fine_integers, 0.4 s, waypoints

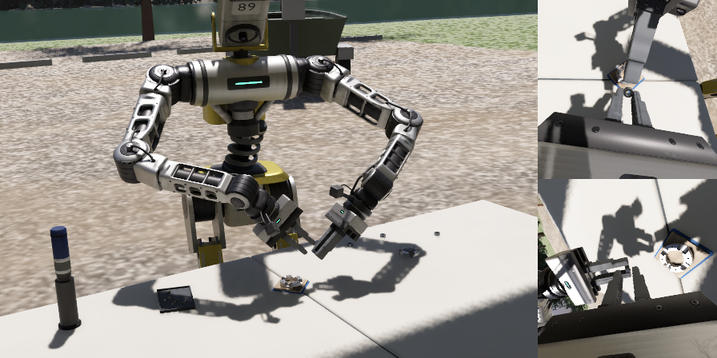R 475 23 859, 0 70 -71, 1 -71 -70, 18. L 473 58 835, 0 -71 -71, -100 1 0, 15. Base. Camera 1839 -477 1435, -92 28 -27, 30 95 -3
47524,2337,85895,-23592,-44,-71,1789,47267,5814,83519,17549,-17663,7287,1511,0,0,0

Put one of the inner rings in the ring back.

47267,3544,84440,-23633,-35,-44,1789,47272,5818,83520,17550,-17664,7289,885,-2,-2,-2
